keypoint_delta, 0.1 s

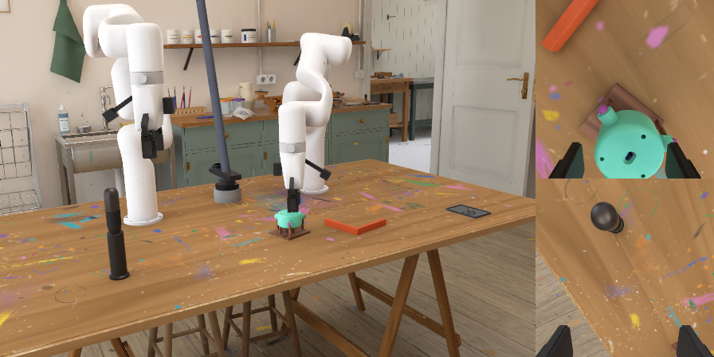R -274 208 1182, 0 100 0, -3 0 100, 86. L 65 419 1423, 1 100 -2, -12 -2 -99, 70. Camera 516, -1 24 97, 100 3 0

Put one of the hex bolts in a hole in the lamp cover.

R500500500 L550495524499497524503501451
